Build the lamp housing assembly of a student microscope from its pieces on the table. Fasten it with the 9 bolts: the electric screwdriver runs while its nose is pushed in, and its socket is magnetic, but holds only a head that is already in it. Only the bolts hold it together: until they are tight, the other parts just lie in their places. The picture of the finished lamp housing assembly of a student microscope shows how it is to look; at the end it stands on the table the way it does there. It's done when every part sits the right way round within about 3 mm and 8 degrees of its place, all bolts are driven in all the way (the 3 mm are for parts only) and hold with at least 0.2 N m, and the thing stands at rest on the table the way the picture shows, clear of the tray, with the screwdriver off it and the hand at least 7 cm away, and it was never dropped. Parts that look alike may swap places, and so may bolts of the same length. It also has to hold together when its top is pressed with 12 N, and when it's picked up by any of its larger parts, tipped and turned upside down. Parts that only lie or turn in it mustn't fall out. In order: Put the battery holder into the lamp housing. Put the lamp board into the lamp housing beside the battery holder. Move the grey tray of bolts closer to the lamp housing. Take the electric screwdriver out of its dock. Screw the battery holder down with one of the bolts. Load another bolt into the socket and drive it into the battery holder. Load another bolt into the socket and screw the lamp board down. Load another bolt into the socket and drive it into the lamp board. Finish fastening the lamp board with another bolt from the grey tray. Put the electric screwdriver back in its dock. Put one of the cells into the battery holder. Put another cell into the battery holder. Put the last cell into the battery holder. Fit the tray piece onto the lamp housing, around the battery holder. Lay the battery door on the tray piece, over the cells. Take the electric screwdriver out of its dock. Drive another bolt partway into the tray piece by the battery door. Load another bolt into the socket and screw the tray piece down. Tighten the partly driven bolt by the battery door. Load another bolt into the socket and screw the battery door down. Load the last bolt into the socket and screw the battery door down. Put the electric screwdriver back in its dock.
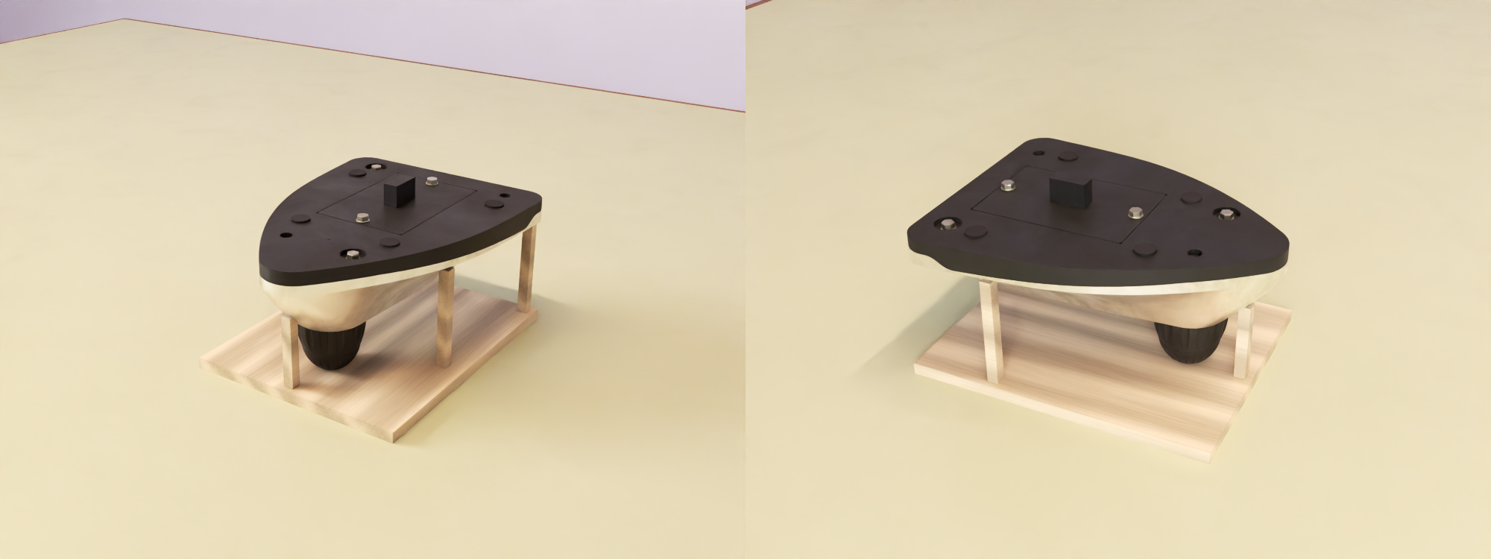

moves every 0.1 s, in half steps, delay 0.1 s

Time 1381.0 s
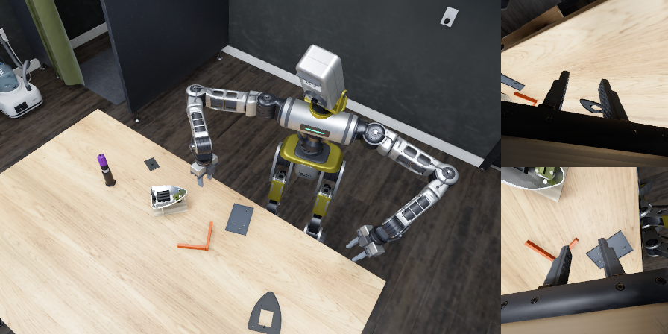C550 R467812490499600499561501579041e452760560 L614835422454589496534513407045e692768471

R560470490502476498500 L601520476527438485500
R542478490500484498500 L603520474525438485500
R526488495500492500500e499490484 L605520472523436485500
R512496498 L605518472521434485500e504498506
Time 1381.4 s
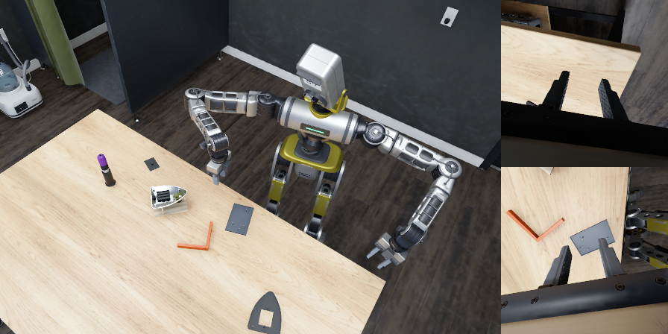C550 R480805487500600499546501589041e451758553 L637840417466594497574525438045e694766475

Re500496498 L605518472519434485500
L605518472517434485500
L605520472515434485500
L603522472513432485500
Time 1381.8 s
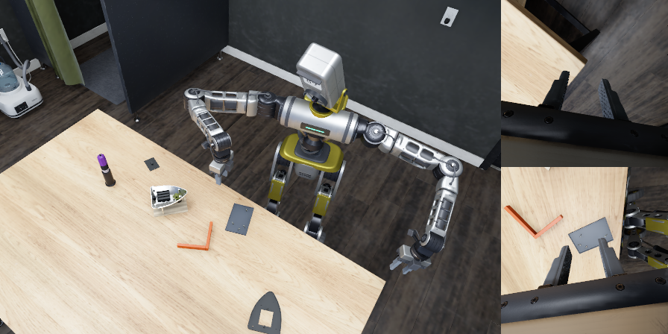C550 R482804487500600499545501589041e451757552 L658843411476597497595523480045e695764476

L603518472511432484500
L605518474509432484500
L601516474507434484500
L591514476505440486500
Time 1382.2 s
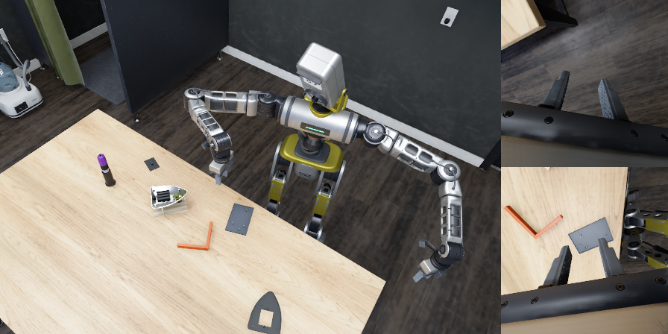C550 R482805487500600499545501589041e451757552 L681847405489599498594511533045e692767473

L575512479503450488500
L551508484502466490500
L530504489500480494500
L514502495
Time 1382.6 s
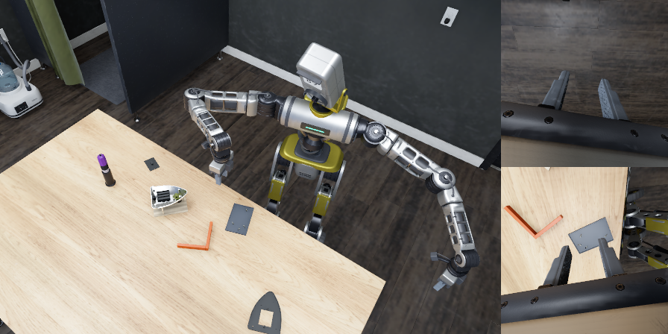C550 R482805487500600499545501589041e451757552 L700851401498600500572501570045e688772467

hold
hold
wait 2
B499500499
R496500506 L492500492 B495500489
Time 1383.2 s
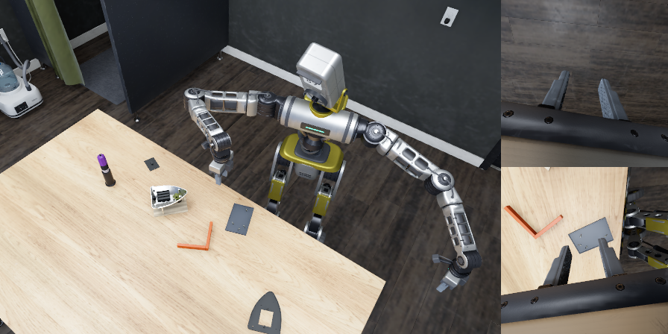C550 R482805487500600499545501589041e451757552 L703851400500600500568500574045e687772466

R489500520500504500500 L471500477500504500500 B488500473
R482500537500510500500 L448498464500510500500 B482501460
R484500539500510500500 L447496466500510498500 B480501458
B485500469
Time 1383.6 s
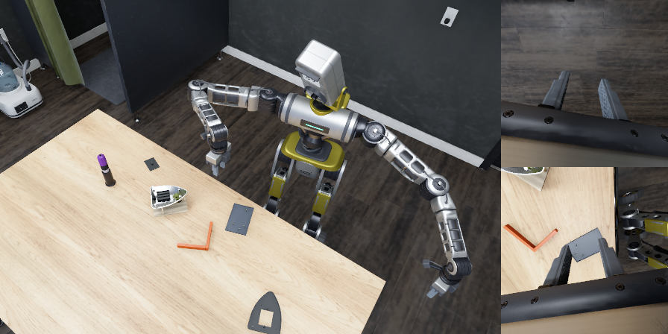C550 R479805499500600500552500586041e455757571 L692851393500600500573500568045e679774460

R506500490500498500500 L514502507500498500500 B494500486
R511500466500492500500 L547502522500492500500 B500500493
R509500470500492500500 L541504518 B502500487
R502500496500498500500 L506500502 B502500475
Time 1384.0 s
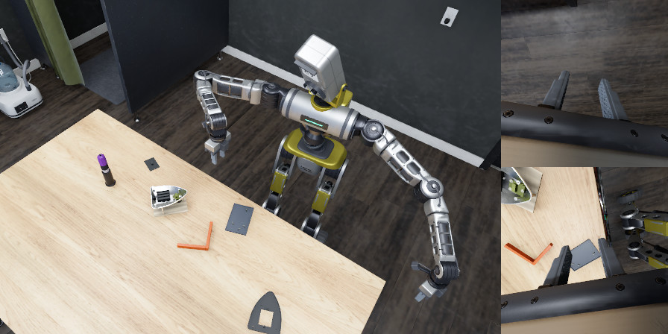C550 R477805513500600499559501581041e458757582 L680851389501600500579499561045e675774458

R493500520500506500500 L471496487500504500500 B502500465
R491500530500508500500 L453498478500508500500 B502500456
R491500532500508500500 L451502478500508500500 B502500447
R493500530500508500500 L453500482500508500500 B502500440
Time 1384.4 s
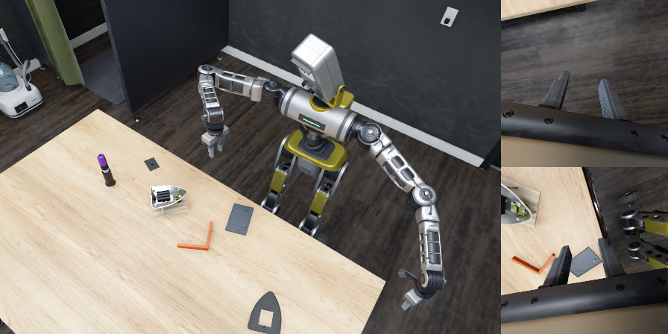C550 R473804525500600499568501573041e462757597 L659851378500600500586500551045e663774447

R495502528500508498500 L457500486500508500500 B502500434
R499502524500506500500 L462500490500506500500 B502500429
R501500520500504500500 L468500493498506500500 B502500426
R501500518500504500500 L474500497 B503499423
